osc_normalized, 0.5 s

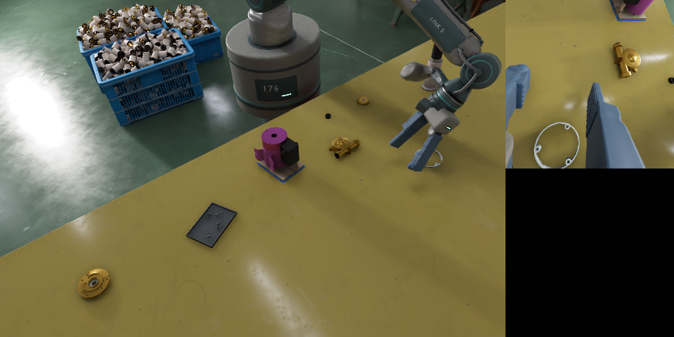R 594 305 59, 2 -62 -78, -98 -16 10, 78. Base. Camera 1356 32 781, -70 -10 -71, -1 99 -13

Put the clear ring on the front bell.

[0.000, 0.001, -0.086, -0.136, -0.021, 0.008, -0.73, 0.000, 0.000, 0.000]
